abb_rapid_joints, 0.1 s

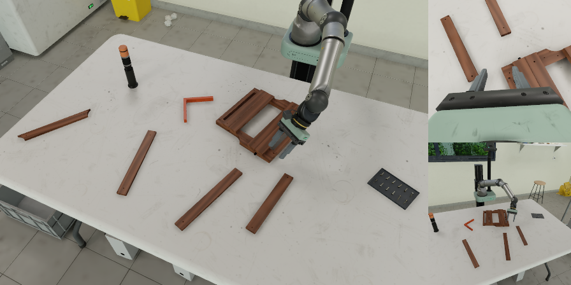R joints -28 65 -31 49 -5 46 -122, 830 107 833, 51 -37 -78, -59 -81 0, 56. Torso joints 401. Base. Camera 1636 258 1849, -57 -29 -77, -42 91 -3
MoveAbsJ [-27.6,64.5,-30.7,49.0,-4.9,46.0,-121.9], vmax, fine, tool0;
g_MoveTo 56.1;
Set_torso [400.6];
Set_base [0.0,0.0,0.0];

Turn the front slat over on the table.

MoveAbsJ [-26.3,66.3,-27.8,45.9,-6.1,40.8,-128.2], vmax, fine, tool0;
Set_base [0.0,0.2,0.0];
